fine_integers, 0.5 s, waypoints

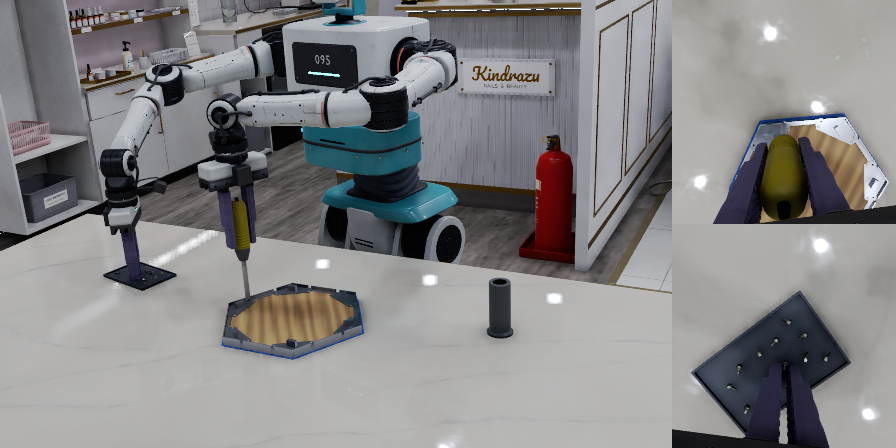R 575 -220 15, 0 0 -100, 66 75 0, 7. L 510 101 146, 0 0 -100, -99 17 0, 34. Base. Camera 1464 1359 721, -66 -68 -34, -70 71 -7
57473,-21957,1499,11148,29369,-4,725,51011,10057,14584,-20252,23986,-31,3393,0,0,0

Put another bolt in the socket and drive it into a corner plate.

57472,-21958,1299,11149,29365,6,25,51027,10079,14025,-20261,23994,-27,2394,8,-2,0
